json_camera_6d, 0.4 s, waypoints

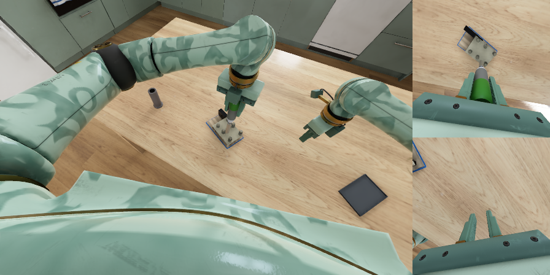R 366 -4 539, 0 46 89, 87 -44 23, 23. L 87 -89 477, -1 46 89, 86 45 -23, 32. Base. Camera 601, 0 -46 -89
{"right": {"position": [0.366, -0.004, 0.539], "rotation": [-0.500, -0.769, 0.398, 0.866, -0.443, 0.232], "gripper": 0.023}, "left": {"position": [0.087, -0.089, 0.477], "rotation": [0.507, -0.765, 0.398, 0.862, 0.453, -0.226], "gripper": 0.032}, "base": [0.000, 0.000, 0.000]}

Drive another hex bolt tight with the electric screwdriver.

{"right": {"position": [0.366, -0.003, 0.539], "rotation": [-0.500, -0.769, 0.398, 0.866, -0.443, 0.232], "gripper": 0.023}, "left": {"position": [0.100, -0.069, 0.470], "rotation": [0.635, -0.682, 0.364, 0.773, 0.566, -0.288], "gripper": 0.000}, "base": [0.000, 0.000, 0.000]}
